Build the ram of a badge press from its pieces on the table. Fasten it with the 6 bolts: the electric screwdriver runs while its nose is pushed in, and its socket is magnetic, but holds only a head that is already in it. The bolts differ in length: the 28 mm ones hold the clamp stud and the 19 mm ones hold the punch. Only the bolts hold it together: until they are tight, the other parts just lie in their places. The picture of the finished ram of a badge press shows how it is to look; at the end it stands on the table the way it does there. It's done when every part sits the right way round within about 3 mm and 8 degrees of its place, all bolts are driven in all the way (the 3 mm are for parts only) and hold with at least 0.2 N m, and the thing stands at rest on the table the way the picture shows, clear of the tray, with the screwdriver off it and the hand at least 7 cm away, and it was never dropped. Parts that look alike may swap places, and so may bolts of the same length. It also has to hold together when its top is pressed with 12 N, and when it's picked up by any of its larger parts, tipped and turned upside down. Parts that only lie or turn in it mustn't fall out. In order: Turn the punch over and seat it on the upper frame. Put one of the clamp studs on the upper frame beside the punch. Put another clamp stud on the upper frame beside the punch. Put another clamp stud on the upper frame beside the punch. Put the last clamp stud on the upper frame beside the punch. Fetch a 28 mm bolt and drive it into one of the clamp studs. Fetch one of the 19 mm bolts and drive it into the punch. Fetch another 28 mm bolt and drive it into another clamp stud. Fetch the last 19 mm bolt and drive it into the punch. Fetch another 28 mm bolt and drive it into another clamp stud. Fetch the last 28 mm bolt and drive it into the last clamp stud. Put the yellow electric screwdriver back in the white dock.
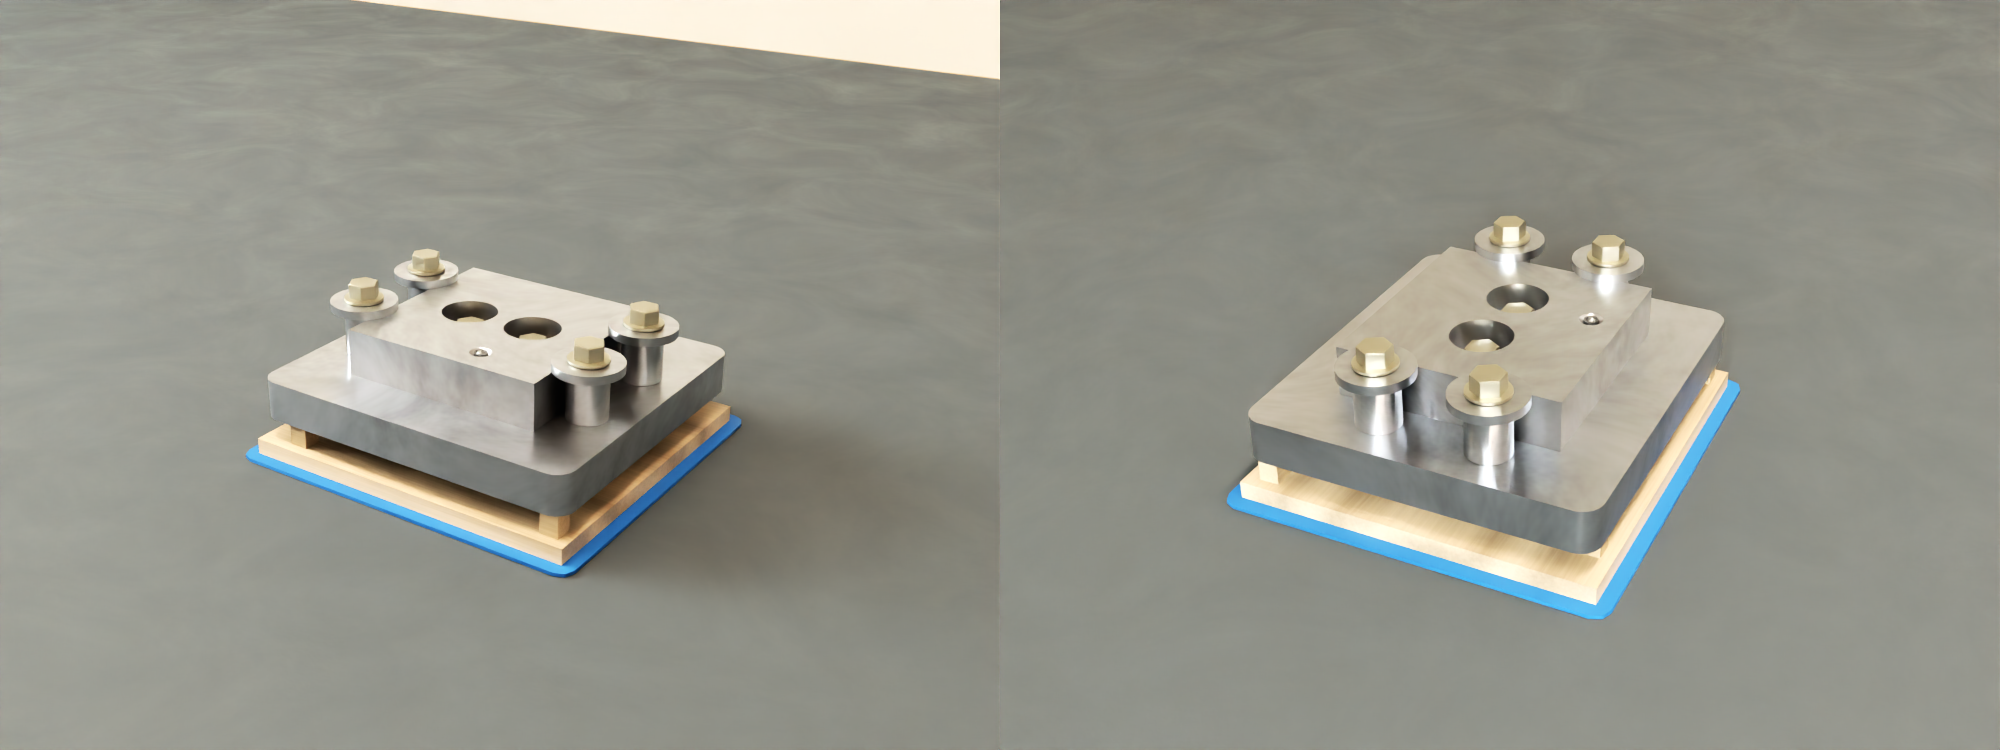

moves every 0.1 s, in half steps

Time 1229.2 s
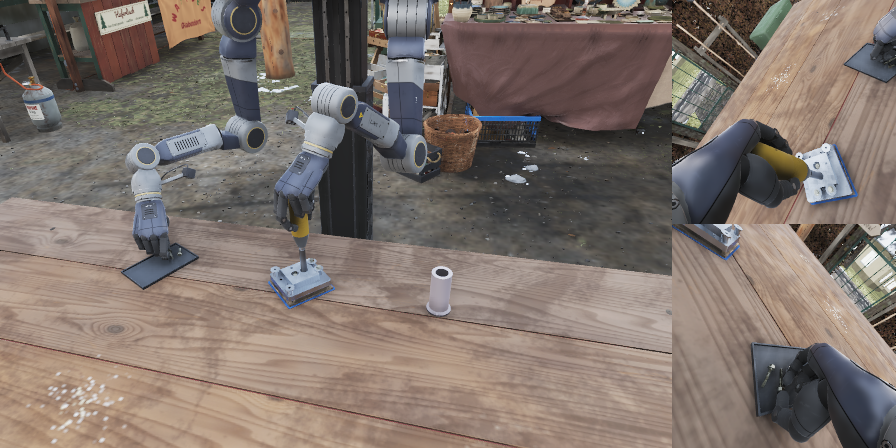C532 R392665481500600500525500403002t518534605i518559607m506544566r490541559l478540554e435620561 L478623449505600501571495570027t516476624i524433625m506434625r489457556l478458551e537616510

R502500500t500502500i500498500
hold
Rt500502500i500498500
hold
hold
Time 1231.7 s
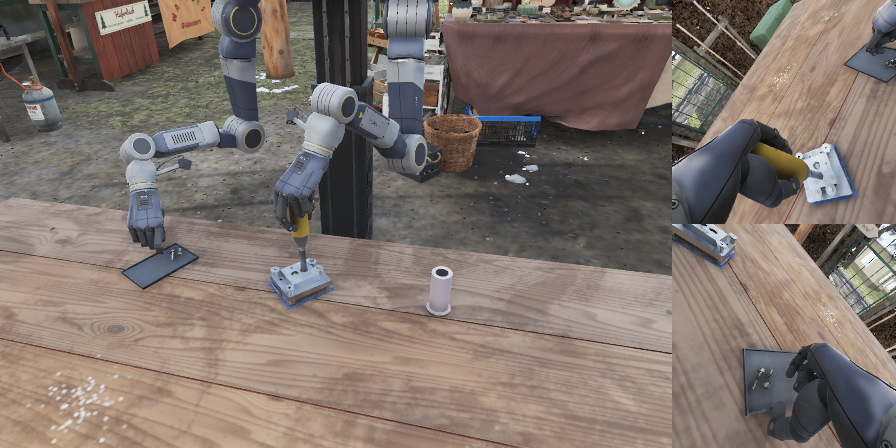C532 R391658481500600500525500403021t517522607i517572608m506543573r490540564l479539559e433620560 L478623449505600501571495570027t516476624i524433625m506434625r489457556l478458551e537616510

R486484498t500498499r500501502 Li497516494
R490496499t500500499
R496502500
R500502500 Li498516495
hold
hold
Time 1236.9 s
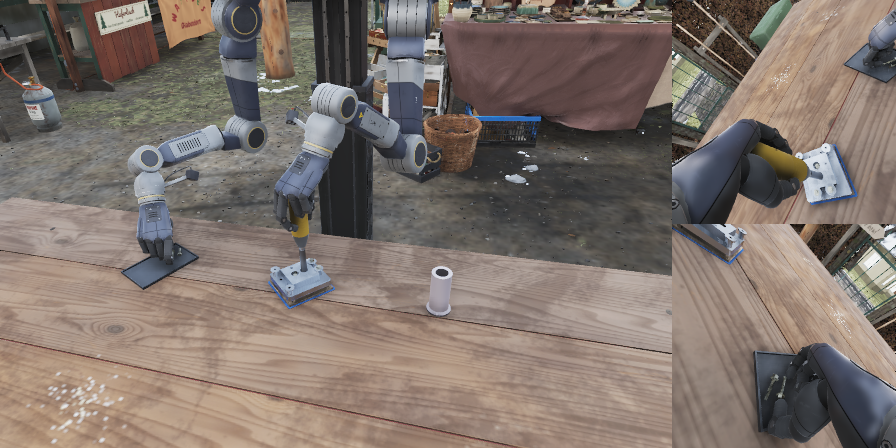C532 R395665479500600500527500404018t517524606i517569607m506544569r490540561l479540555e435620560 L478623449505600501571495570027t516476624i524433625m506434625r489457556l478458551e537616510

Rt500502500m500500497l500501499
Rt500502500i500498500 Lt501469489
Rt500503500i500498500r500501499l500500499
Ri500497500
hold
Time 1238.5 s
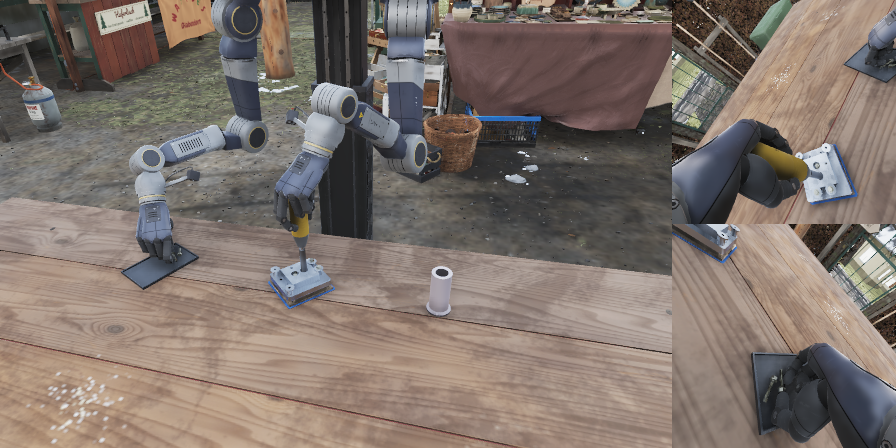C532 R395665478500600500523500403005t517533605i518560607m506544566r490542559l478540553e435620561 L478623449505600501571495570027t516476624i524433625m506434625r489457556l478458551e537616510

R500500502t500502500i500498500 Li497515495
hold
Rt500502500i500498500
hold
Rt500502500i500498500
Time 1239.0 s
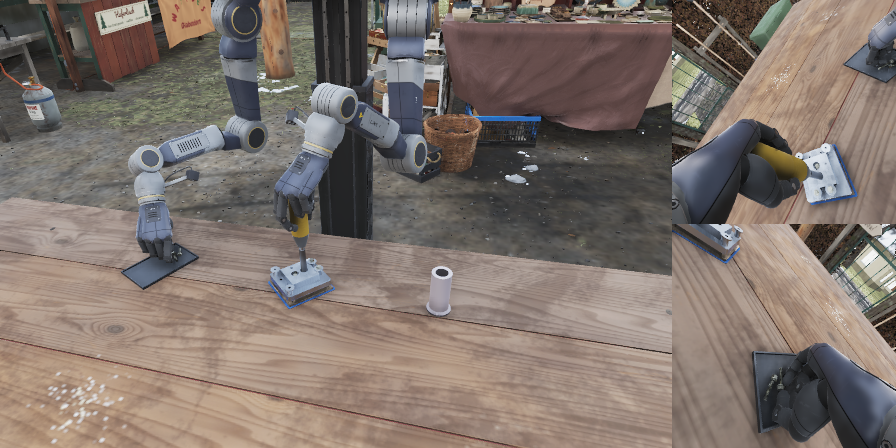C532 R395665478500600500525500403001t517535605i518558607m506544566r490542559l478540553e435620561 L478623449505600501571495570027t516476624i523433625m506434625r489457556l478458551e537616510

hold
Rt500502499i500498499
hold
R498498498500516500500t500502500
R493498495500536500500i500499500
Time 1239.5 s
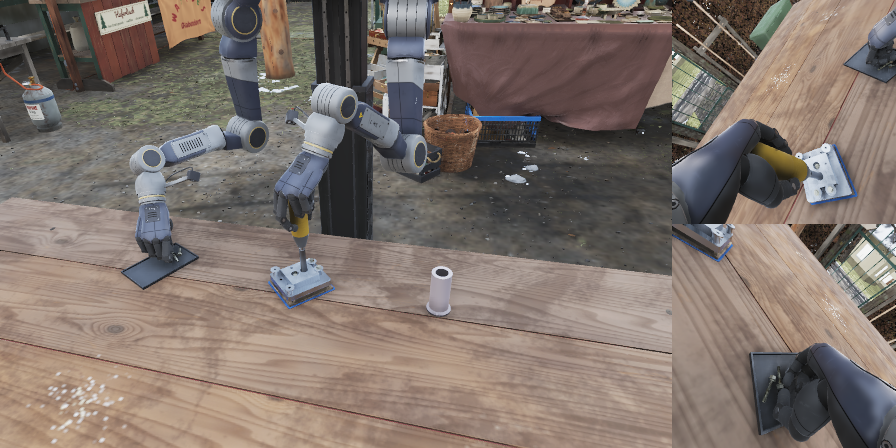C532 R394665478501600500516500401000t517537605i519556606m506544566r490542559l478540553e435620561 L478623449505600501571495570027t516476624i523433625m506434625r489457556l478458551e537616510

R493498493498542502500
R493500491498536502500i500498500
R493500491500530500500t500501500
R493500493500528500500
R500500502500496500500t500502500i500499500
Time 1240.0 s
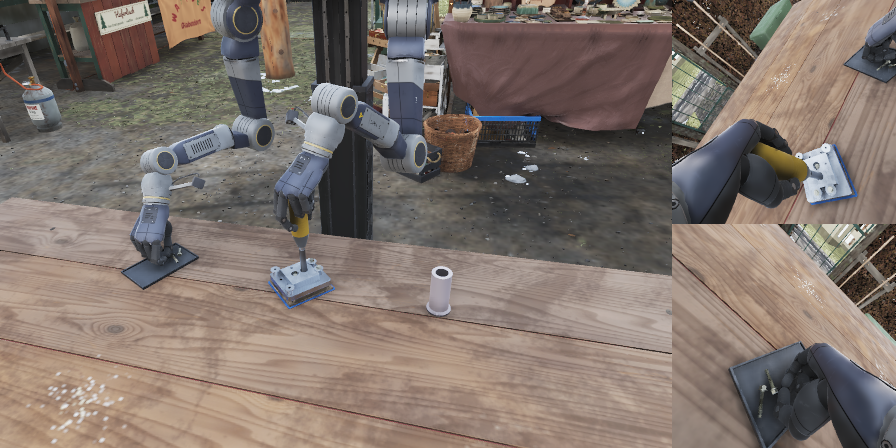C532 R392665476500600500487500401000t517539605i519555607m506544566r490542559l478540553e439620563 L478623449505600501571495570027t516476624i523433625m506434625r489457556l478458551e537616510

R505498505i500499500
Ri500498500
hold
Rt500501500
Rt500502499i500498499
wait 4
R498500498500510500500
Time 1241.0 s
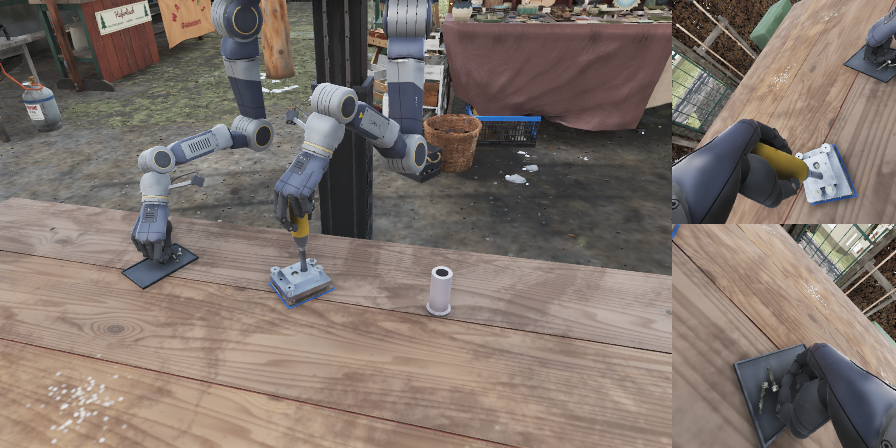C532 R393665476500600500494500400000t517541605i519553607m506544566r490542559l478540553e439620563 L478623449505600501571495570027t516476624i523433625m506434625r489457556l478458551e537616510

R493500493500530502500
R493498493500536502500
R495498495498524500500
R498498498498510500500t501500500i500500501
Rt500493502i499508501m500500502r500500502l501500502
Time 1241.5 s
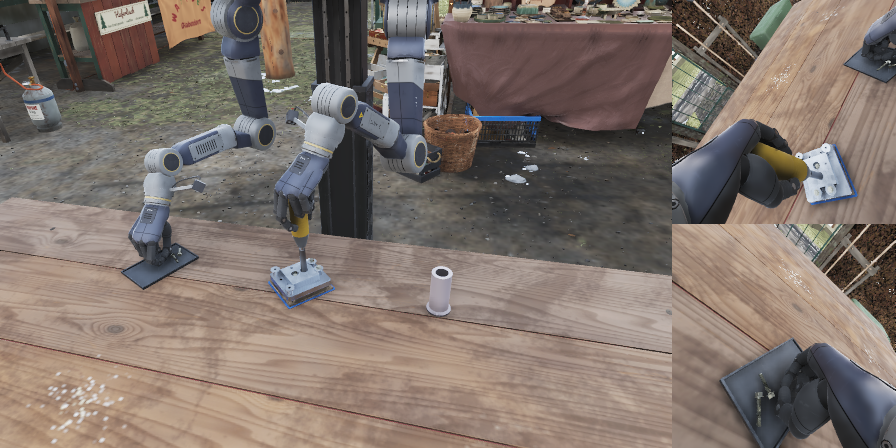C532 R391665475500600499473499404000t518540605i519553607m506544566r490542559l478540553e440620564 L478623449505600501571495570027t516476624i523433625m506434625r489457556l478458551e537616510

Rt499486501i498517501m500498504r500498504l500500503
R502500500t499482502i498518500m500500507r500498504l500499503
Rt499486501i498513500m500500506r500498504
Rt500491502m500501504r500500502l500500502
Rt500495500r500500502l500500502
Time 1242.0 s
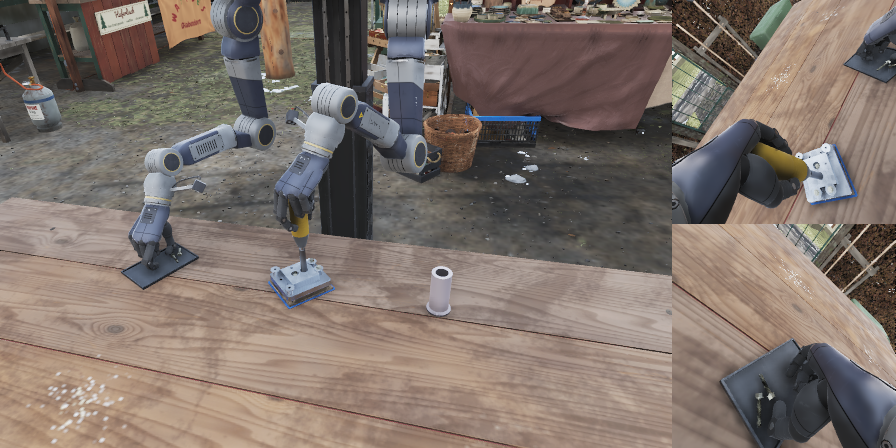C532 R391665475500600499473499404022t517521608i516573608m506543574r490540565l478540557e440620564 L478623449505600501571495570027t516476624i523433625m506434625r489457556l478458551e537616510

Rt500497499i500501500
Rl501499502
hold
hold
Rt500501500r500501501
hold
hold
Ri500501500
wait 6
Li499515496
hold
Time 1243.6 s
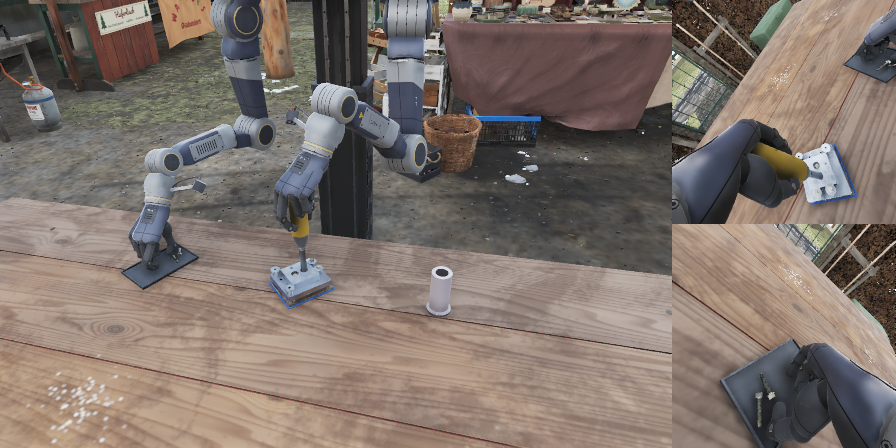C532 R391665475500600499473499404024t517520606i517574607m506543574r490540566l479539560e440620564 L478623449505600501571495570027t516476624i523433625m506434625r489457556l478458551e537616510

hold
R500496502
R500492502t500502500i500498500
R500486502502498500500m500500499r500500499l500500499
R500478502502492498500t500503499i500497499m500500497r500500497l500500498
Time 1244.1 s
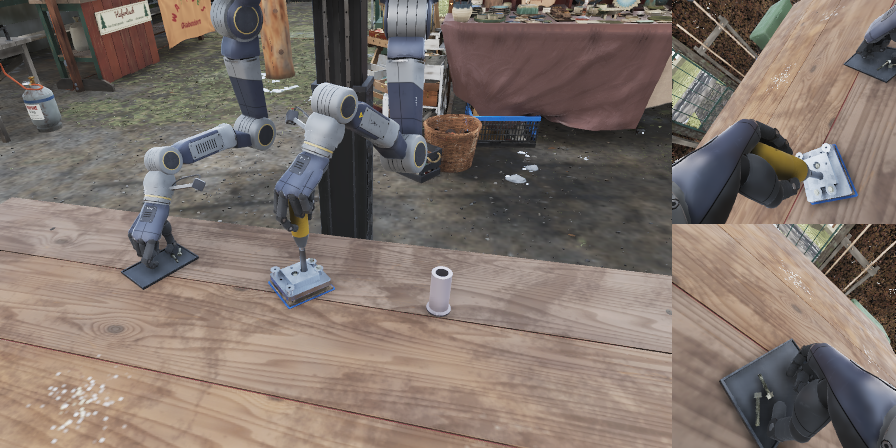C532 R391664475500600500474500403022t517521606i517573607m506543574r490540566l479539560e440620564 L478623449505600501571495570027t516476624i524433625m506434625r489457556l478458551e537616510

R498476498502482496500t500503499i500497499l500500497
R496478496501472494500m500500497r500500497
R498484496503460492500t500502500m500500497r500500497l501500497 Li497515495
R498488496505450491500i500499500m500500497r500500497l501501498
R498490496505446489500t500502500i500499500m500500497l500501498
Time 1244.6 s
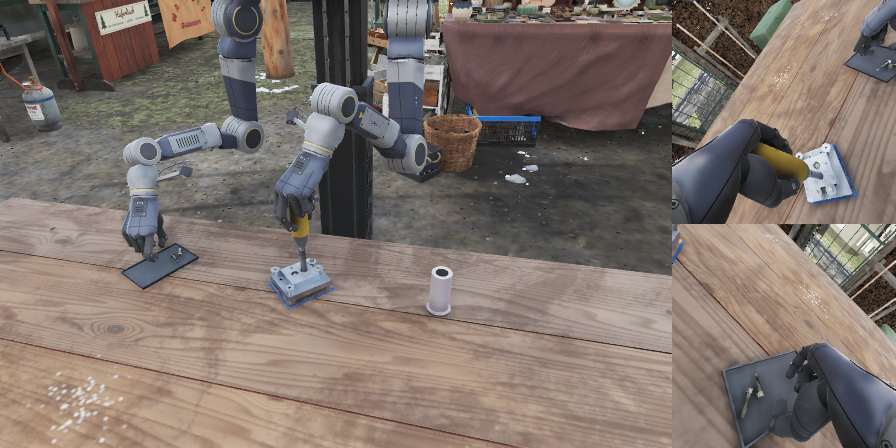C532 R391659474505600504504503400017t517525606i517570607m506544569r490540561l479539555e431619558 L478623449505600501571495570027t516476624i524433625m506434625r489457556l478458551e537616510

R498490496505446487500i500498500r500501498
R498490496505448487500t500502500m500501498l500501499
R500490496505448489500i500498500
R499490494503446490500t500502500r499501499
R499492494503446490500i500498500
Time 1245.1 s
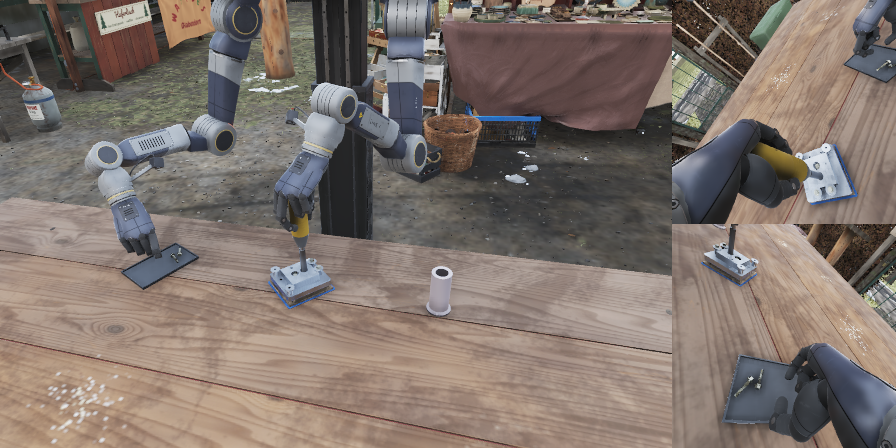C532 R390656473512599512553504415014t517527606i517568607m506545566r490541560l479541554e414614547 L478623449505600501571495570027t516476624i524433625m506434625r489457556l478458551e538616510

R498494496505448489500t500502500
R498496496505452489500t501502500i500498500
R500500498503460492500
R502504500503470494500t501502500i500498500
R502508500502480496500
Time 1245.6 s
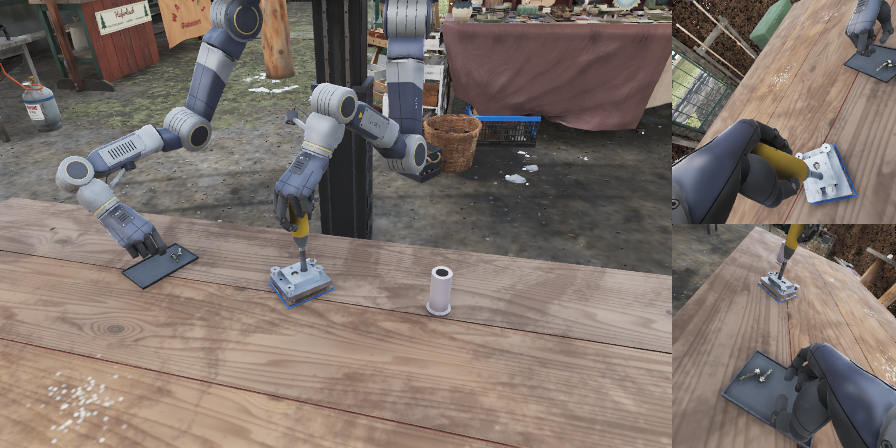C532 R390656473513597520581501442011t517530606i518565607m506545566r490542559l479541554e403605536 L478623449506600501571495570027t516476624i524433625m506434625r489457556l478458551e538616510

R500508500t500502500
R502504502500498500500i500499500
Ri500498500
R502500500t500501500
Rt500502500i500498500 Lt503469489
hold
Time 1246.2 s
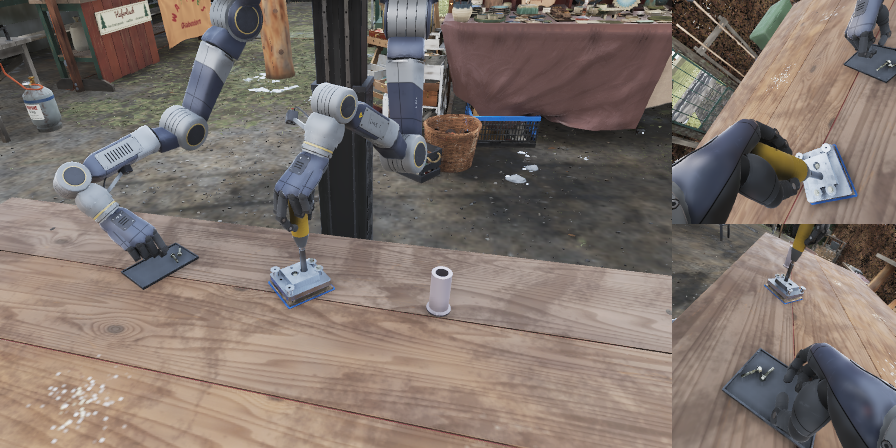C532 R390658473513597522585500447006t518533606i518562607m506545566r490542559l479541554e402604534 L478623449505600501571495570027t516476624i524433625m506434625r489457556l478458551e538616510

Rt500502499i500499500
Ri500499500
Ri500499500
Rt500501500i500498500
hold
Rt500501500
Rt500498501i500501501m500499505r500499504l500499504
hold
Rr500500504
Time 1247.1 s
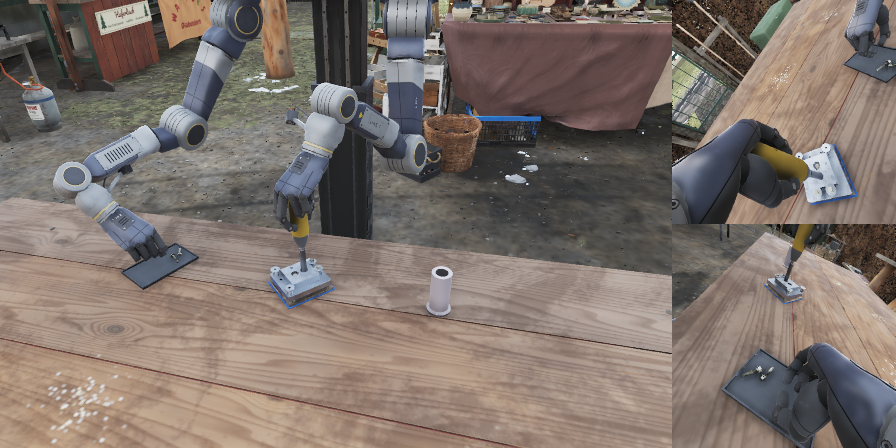C532 R390658473513597522585500447003t518534605i518560607m506544569r490541561l479540556e402604534 L478623449506600501571495570027t517476624i524433625m506434625r489457556l478458551e538616510

Rm500500502r500500502l500500502
Rm500500502r500500502
Rm500500502
Rm500500502
Rm500500502r500499501l501499501
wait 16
R502498502500498500500
R506498501500492500500
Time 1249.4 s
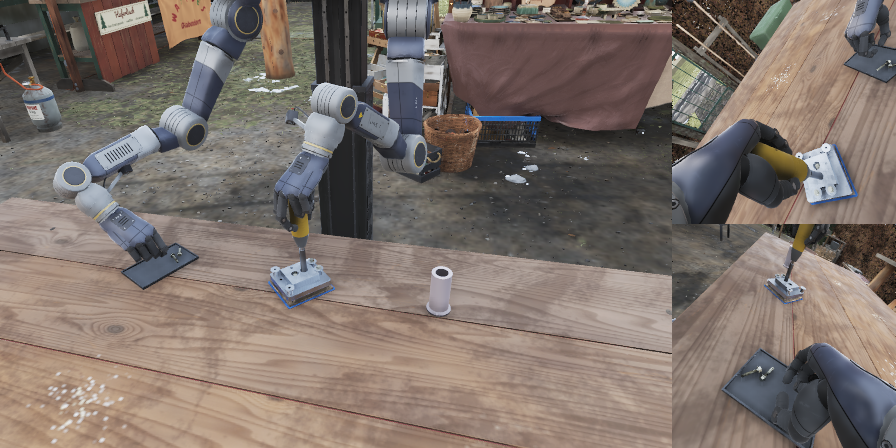C532 R390658473513597522585500447004t517533606i518561608m506543574r490540566l479539560e402604534 L478623449506600501571495570027t517476624i524433625m506434625r489457556l478458551e538616510

R510496501500482500500
R514494500500470500500
R518492500500458500500 L502506502
R522492499500450500500 Lm500510496
R522492499500448500500
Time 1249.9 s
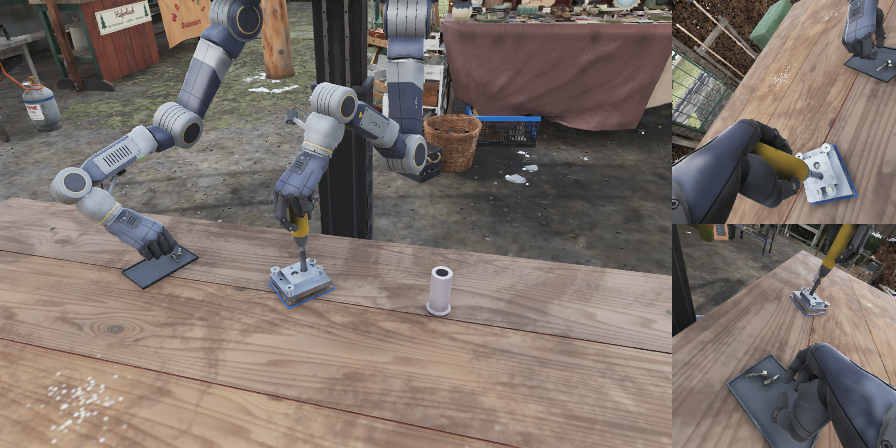C532 R393656473506597525597500477004t517533606i518561608m506543574r490540566l479539560e400600528 L478623449506600501571495570027t517476624i524433625m506434625r489457556l478458551e537616510

R522492501500446500500
R522494501500446500500 Lt502469489
R522498499500448500500
R520500498500452500500
R516502500500462500500
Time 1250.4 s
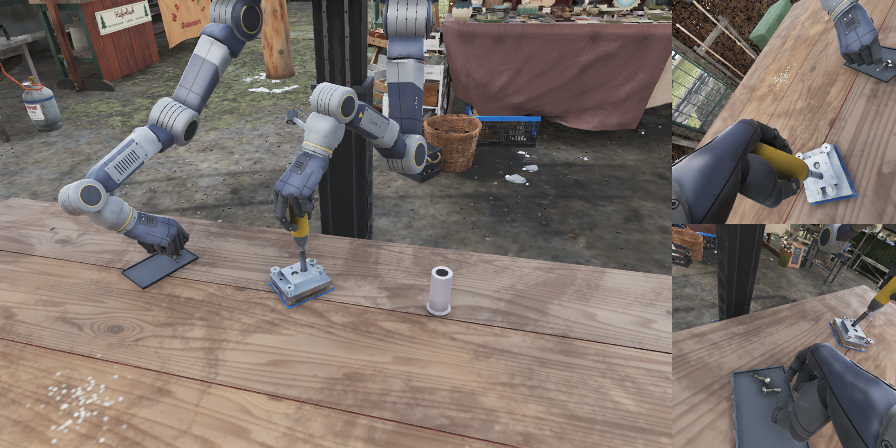C532 R398656472494597524597500526004t517533606i518561608m506543574r490540566l479539560e402594518 L478623449506600501571495570027t516476624i524433625m507434625r489457556l478458551e537616510

R510506503500474500500
R506508503500484500500
R504506504
hold
hold
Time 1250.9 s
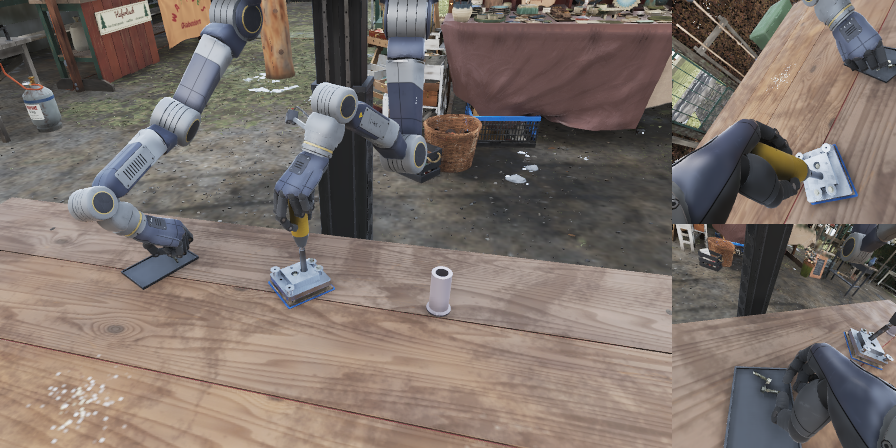C532 R400657473490597523592500538004t517533606i518561608m506543574r490540566l479539560e404594517 L478623449506600501571495570027t516476624i524433625m507434625r489457556l478458551e537616510

hold
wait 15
R500504504
R499508506
R497514510
R498520514500500502500 Lm499510497
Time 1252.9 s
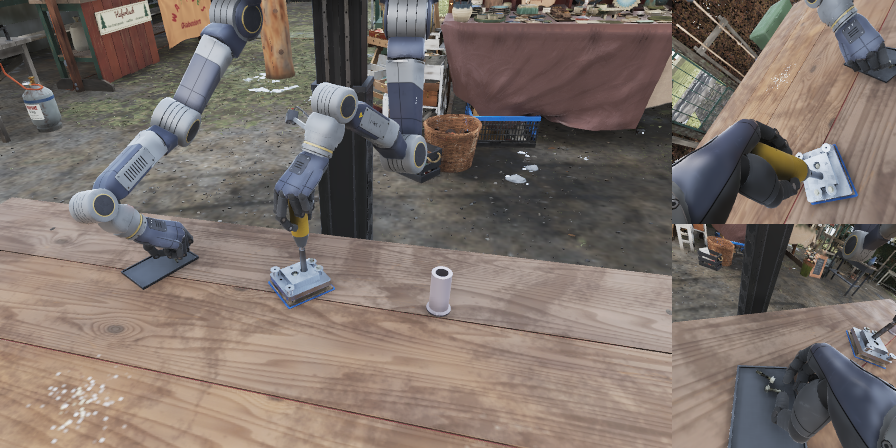C532 R399659473491597523592500538004t517533606i518561608m506543574r490540566l479539560e404594517 L478623449505600501571495570027t516476624i524433625m507434625r489457556l478458551e537616510

R500522514
R501520510
R500518504
R502516502
R502510500 L502508502
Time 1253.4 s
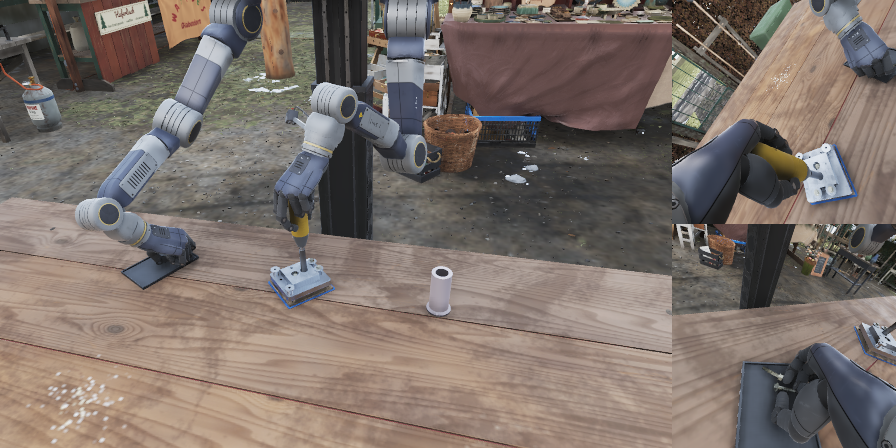C532 R399665476490597524592500538004t518533606i518561608m506543574r490540566l479539560e404595517 L478623449505600501571495570027t516476624i524433625m506434625r489457556l478458551e537616510

R500506502
R500504502500500500500
Rt500500501 Lt502468488
hold
Rt500502501i500498501 L500510502
Rt500501500i500499500 Lm500511496
Rt500504499i500496499m500500497r500501498l500501498
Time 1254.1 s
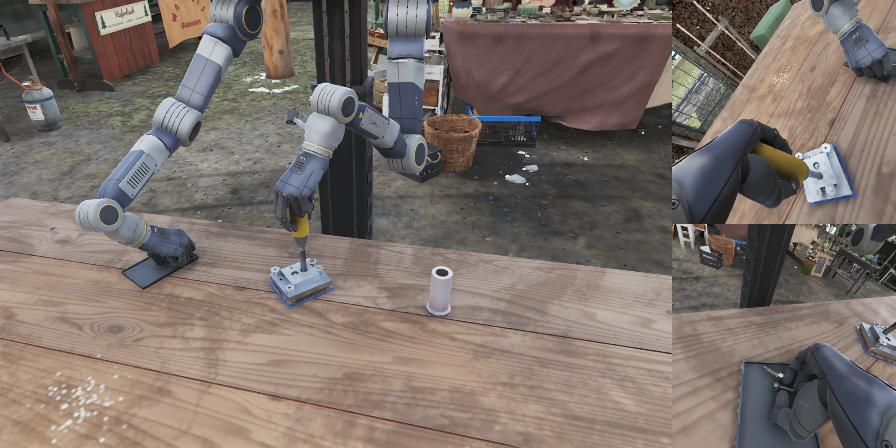C532 R399665475490597523592500538002t518534606i518560607m506543574r490540566l479539560e405594517 L478623449505600501571495570027t516476624i524433625m506434625r489457556l478458551e537616510

Rt500506497i501495497r500500497l501500497
Rt500505498m500500497l501500497
Rm500500497r500500497l501500497 Lt502469489
Rt500502500i500498500m500500497r500500497 L502508502
Rm500500497l500500498
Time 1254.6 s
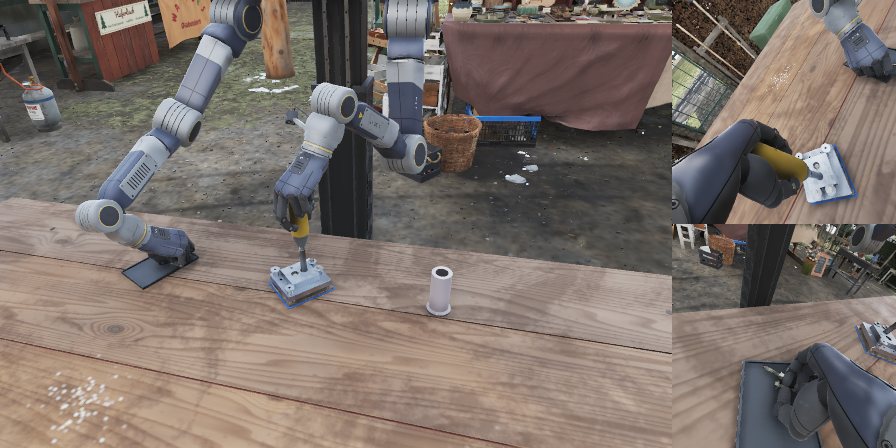C532 R399666475490597524592500538000t518540604i519556605m507543569r490540561l479539555e405594517 L478623449506600501571495570027t516476624i524433625m506434625r489457556l478458551e537616510

Rt500502500i500497500m500500497r500500497l500500498
Rt500503500m500500497l500500498
Rt500503499i500497499m500500497r500501497l500501498
Rt500504499m500500497l500501498
Ri500496499m500501498r500501498
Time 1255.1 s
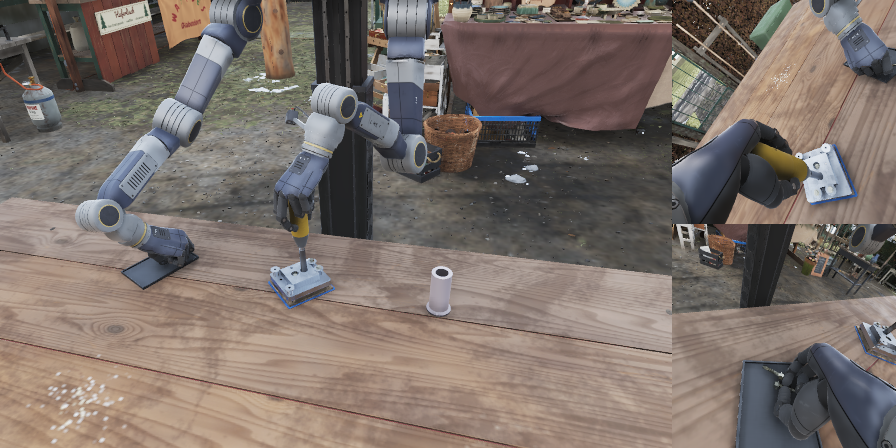C532 R399666475490597524592500538000t518540604i519555606m507543565r490541558l479540552e405594517 L478623449505600501571495570027t516476624i524433625m506434625r489457556l478458551e537616510

Rm500501498r500501498l500501499
Ri501496499m500501499l500501499
Rm500501499r500501499l500501499
Rr499502499
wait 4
L502504504
L502500504
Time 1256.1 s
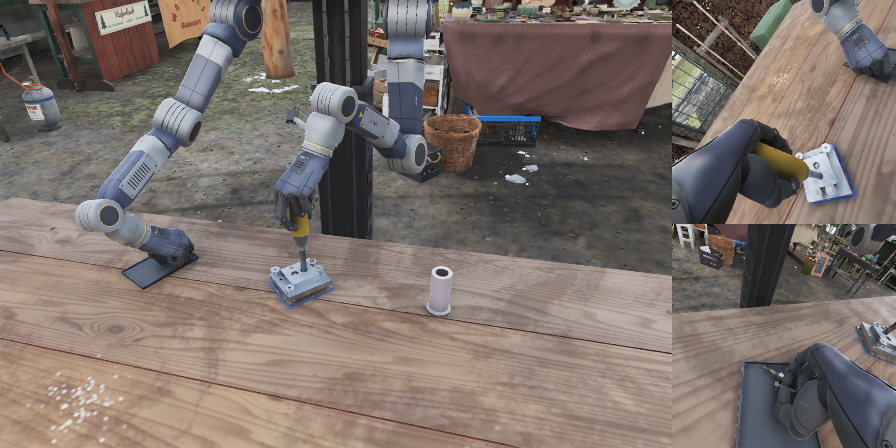C532 R399666475490597524592500538000t518540605i519555606m507545563r489543556l478542551e405594517 L478622450505600501571495570027t516476624i524433625m506434625r489457556l478458551e537616510

L500498504
L500496504
L500496504
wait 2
L502498502
hold
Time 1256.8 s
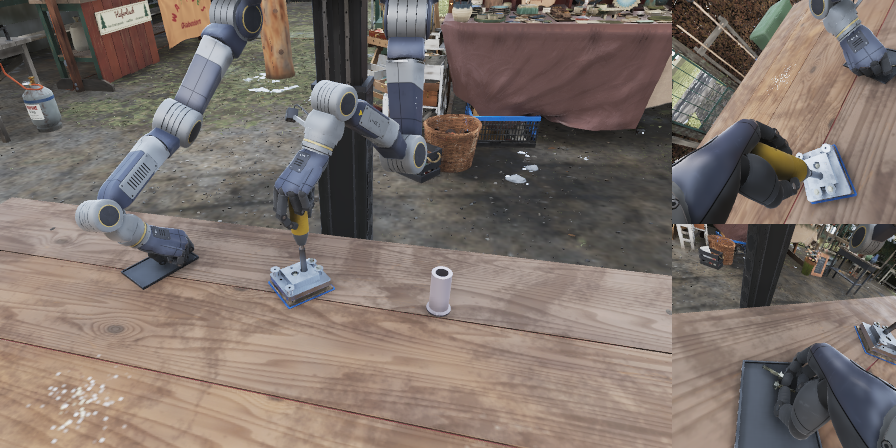C532 R399666475490597524592500538000t518540605i520555606m507545563r489543556l478542551e405594517 L478622450506600501571495570027t516476624i524433625m506433625r489457556l478458551e537616510

Lt501469489
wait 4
Lt502469489
hold
L500502502
L500504502
Rt501504498 L500506502
